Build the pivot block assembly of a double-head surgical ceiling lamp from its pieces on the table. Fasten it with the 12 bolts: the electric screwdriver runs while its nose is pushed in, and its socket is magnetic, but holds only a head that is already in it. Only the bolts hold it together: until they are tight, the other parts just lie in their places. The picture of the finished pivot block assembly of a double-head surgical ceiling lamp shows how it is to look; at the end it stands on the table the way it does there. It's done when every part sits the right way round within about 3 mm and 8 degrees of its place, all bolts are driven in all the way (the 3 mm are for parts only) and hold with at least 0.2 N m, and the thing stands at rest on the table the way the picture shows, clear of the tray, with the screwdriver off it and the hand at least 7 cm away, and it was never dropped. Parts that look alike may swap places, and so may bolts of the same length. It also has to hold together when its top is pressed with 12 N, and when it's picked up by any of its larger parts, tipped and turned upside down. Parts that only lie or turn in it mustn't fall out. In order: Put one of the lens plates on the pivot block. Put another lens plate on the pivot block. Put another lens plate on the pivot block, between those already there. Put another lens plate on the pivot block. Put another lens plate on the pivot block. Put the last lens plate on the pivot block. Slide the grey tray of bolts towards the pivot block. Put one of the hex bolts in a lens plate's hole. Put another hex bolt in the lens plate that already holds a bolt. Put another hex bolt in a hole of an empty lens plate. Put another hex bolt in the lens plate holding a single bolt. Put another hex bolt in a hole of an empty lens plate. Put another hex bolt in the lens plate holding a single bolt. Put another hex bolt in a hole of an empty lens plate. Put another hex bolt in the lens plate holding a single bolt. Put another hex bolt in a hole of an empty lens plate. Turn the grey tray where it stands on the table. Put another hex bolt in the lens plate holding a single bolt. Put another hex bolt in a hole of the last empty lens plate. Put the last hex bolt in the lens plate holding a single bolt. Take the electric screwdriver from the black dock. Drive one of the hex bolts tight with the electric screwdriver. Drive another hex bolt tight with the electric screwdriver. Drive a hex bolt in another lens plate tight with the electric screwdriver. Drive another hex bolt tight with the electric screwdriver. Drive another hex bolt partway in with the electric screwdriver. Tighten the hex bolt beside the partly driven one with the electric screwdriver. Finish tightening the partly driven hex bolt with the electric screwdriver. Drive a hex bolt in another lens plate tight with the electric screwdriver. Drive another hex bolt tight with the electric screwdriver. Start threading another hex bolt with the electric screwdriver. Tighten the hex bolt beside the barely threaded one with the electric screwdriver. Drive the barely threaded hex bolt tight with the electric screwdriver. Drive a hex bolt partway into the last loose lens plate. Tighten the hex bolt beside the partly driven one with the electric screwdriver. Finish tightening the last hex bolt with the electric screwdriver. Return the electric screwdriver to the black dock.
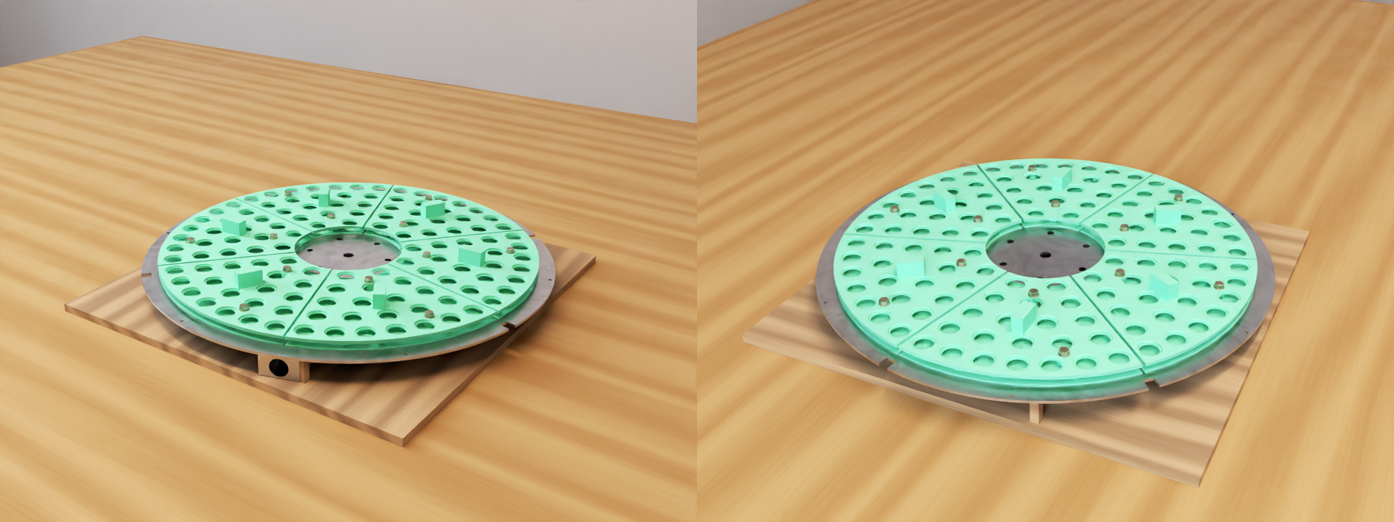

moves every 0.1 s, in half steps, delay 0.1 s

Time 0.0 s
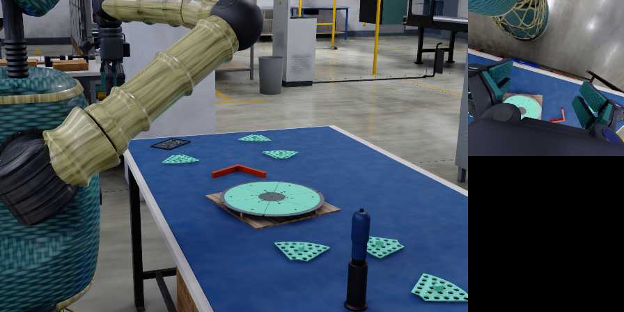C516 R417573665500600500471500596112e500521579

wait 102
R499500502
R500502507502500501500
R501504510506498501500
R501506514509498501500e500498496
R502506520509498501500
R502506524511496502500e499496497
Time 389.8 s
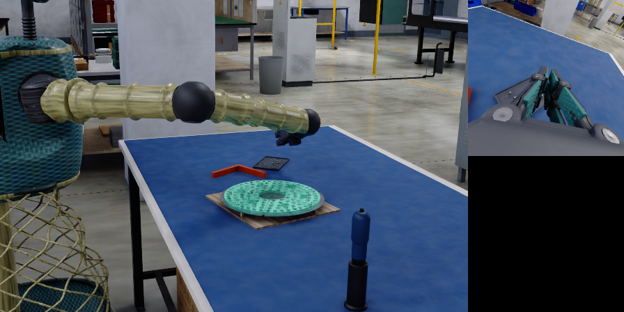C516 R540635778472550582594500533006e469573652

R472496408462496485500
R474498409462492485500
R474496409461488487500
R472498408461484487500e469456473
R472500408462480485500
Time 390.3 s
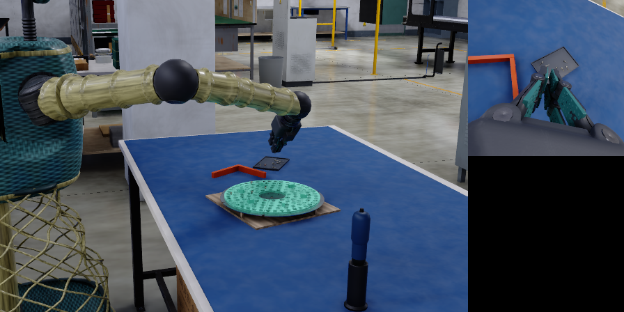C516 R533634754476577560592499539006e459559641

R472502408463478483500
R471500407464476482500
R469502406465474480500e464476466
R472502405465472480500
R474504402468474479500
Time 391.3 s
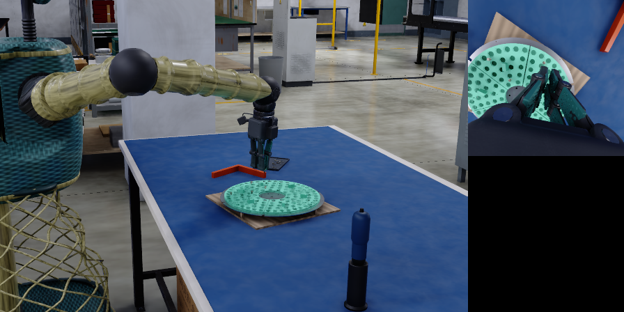C516 R518636701497600505566498575006e433557614

R472502392494474494500
R473502394495474497500
R475502400496474500500
R478504406497476501500
R481510417497480501500
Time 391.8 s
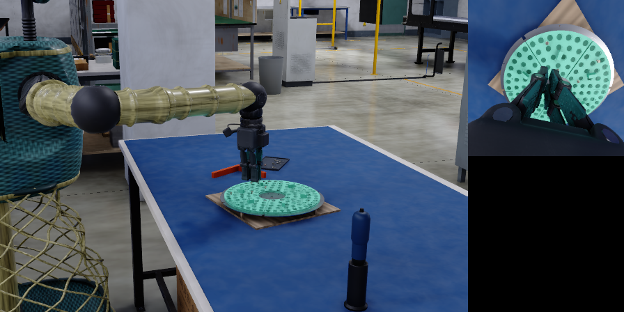C516 R511637673501600501546498589006e414579597

R483514433497484501500
R487518451497488501500
R491520467499492502500
R493520480499494502500
R495520493
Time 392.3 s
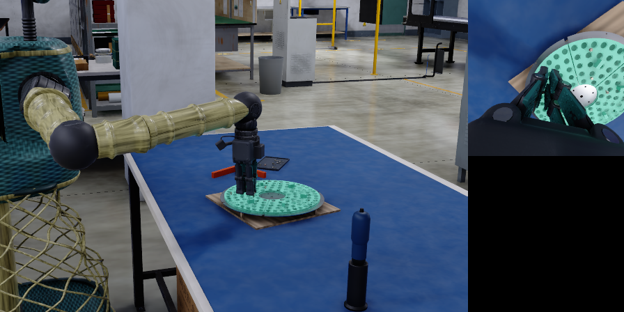C516 R508642658501600501536499593006e406593593

R496516502
R497512505
R497506505
R498504503
hold
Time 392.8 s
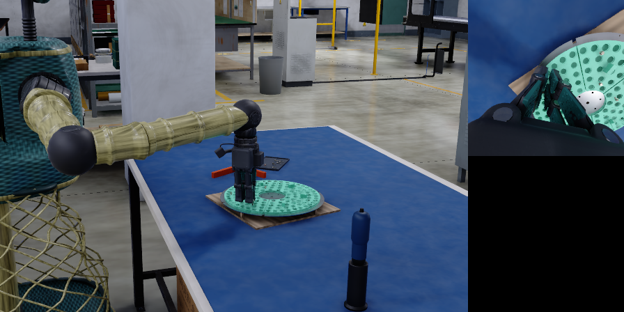C516 R507645657500600501535499594006e406593593

hold
hold
hold
hold
hold
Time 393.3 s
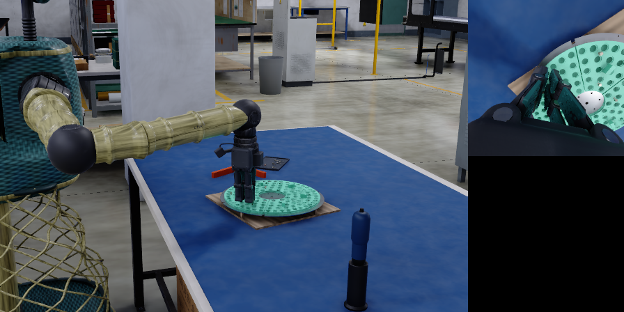C516 R507645658501600501535499594006e406593593

hold
hold
hold
hold
hold
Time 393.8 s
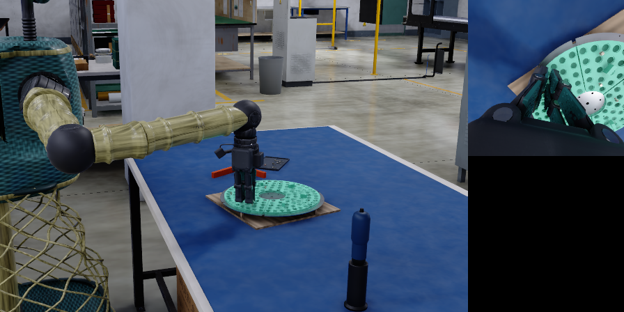C516 R508646657500600501535499594006e405594593

hold
hold
hold
hold
hold
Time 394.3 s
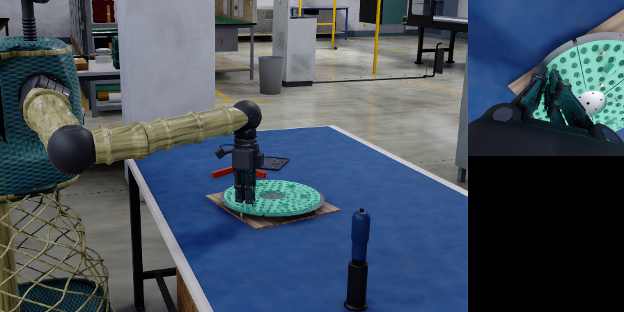C516 R508646657500600501535499594006e406593593

hold
hold
hold
hold
hold
hold
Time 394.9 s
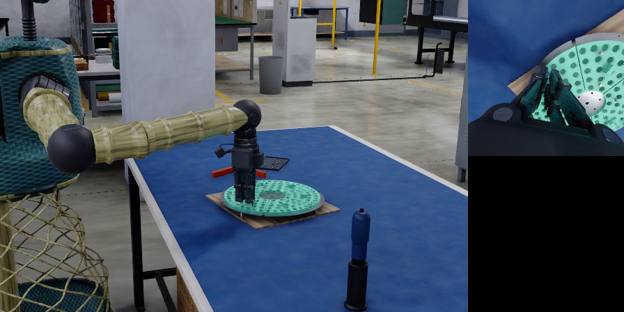C516 R507645658500600501535499594006e406594593

hold
hold
hold
hold
hold
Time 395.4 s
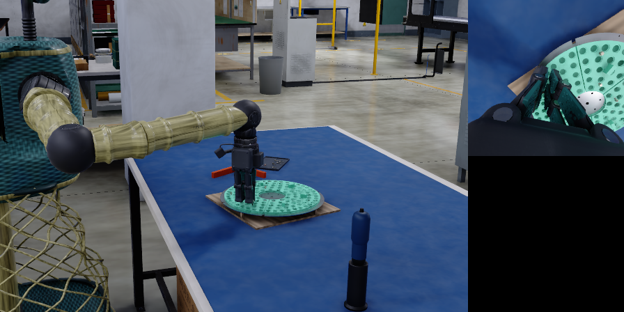C516 R508646658500600501535499594006e405594593

hold
hold
hold
hold
hold
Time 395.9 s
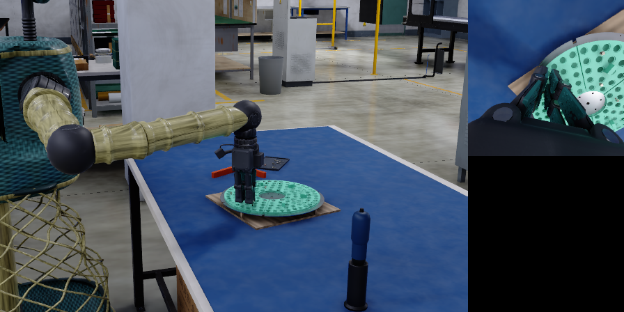C516 R508646657500600501535499594006e405594593

hold
hold
hold
hold
hold
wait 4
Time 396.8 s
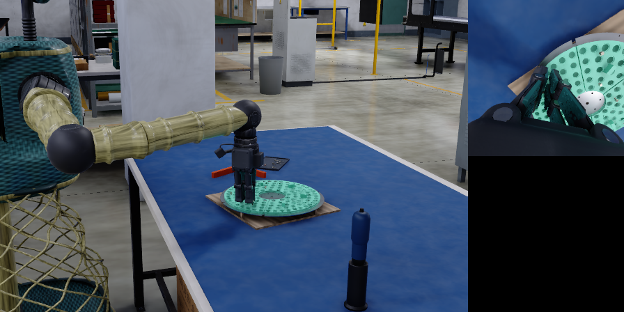C516 R508646658500600501535499594006e406594593

hold
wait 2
R499500502
R500502504
R500504504
R498504503
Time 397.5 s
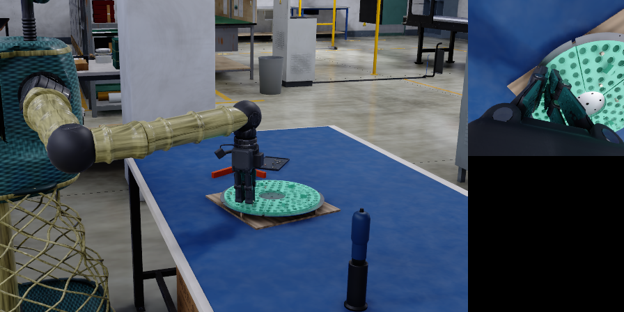C516 R508646658500600501535499594006e406593593

R499504502
R499504502
R501504503
R501504503
R499504502
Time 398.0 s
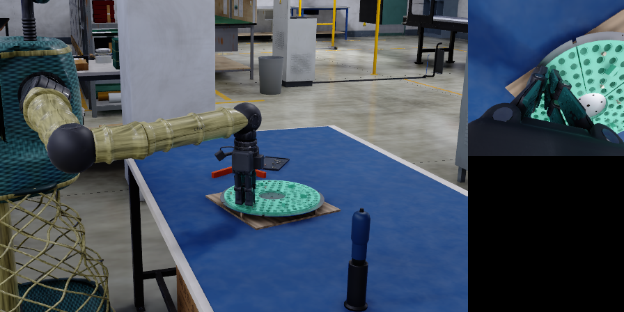C516 R508648658500600501535499594006e406593593

R499504502
hold
R499502502
hold
hold
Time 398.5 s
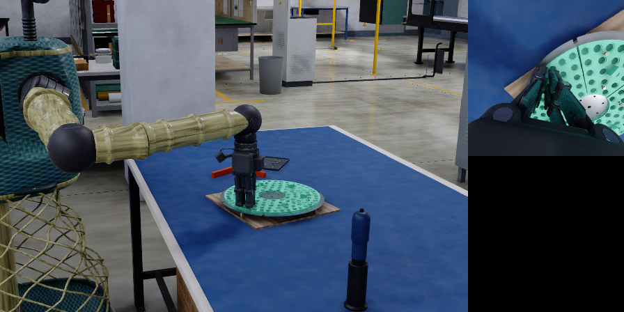C516 R508649658500600501535499594006e406593593

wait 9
R499498502498500499514
R499498502498500499507
hold
R499500502
hold
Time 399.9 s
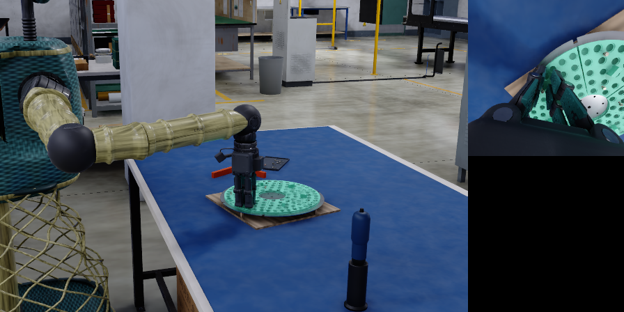C516 R508649658501600500535500594013e406593593

R499498502
R499494502
R499488502
R500482500500500500513
R500478500
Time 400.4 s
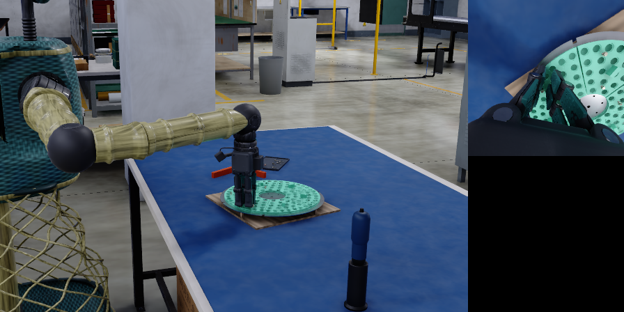C516 R508647658501600500535500594014e406593593

R499476502500500500512
R499476502
R499480502
R499484502
R499488502
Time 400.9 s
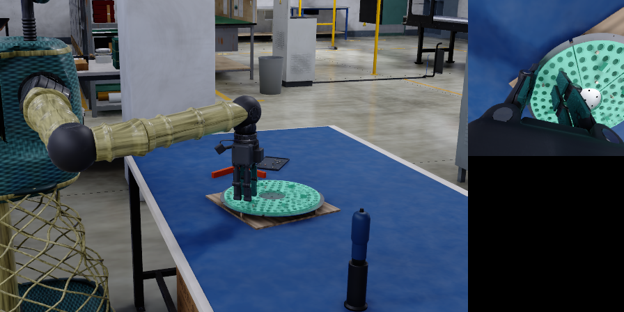C516 R508642658501600500535499594034e406593593

R499492502
hold
hold
hold
hold
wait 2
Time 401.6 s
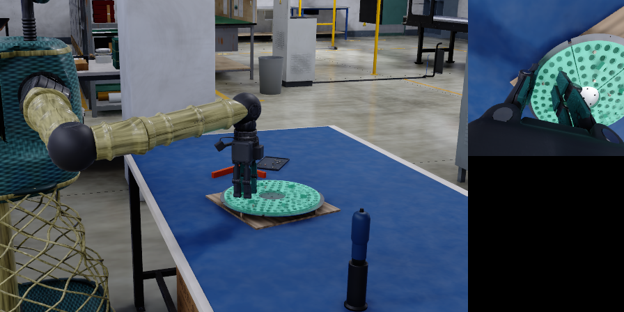C516 R508641658501600500535499594034e406593593

hold
hold
hold
hold
hold
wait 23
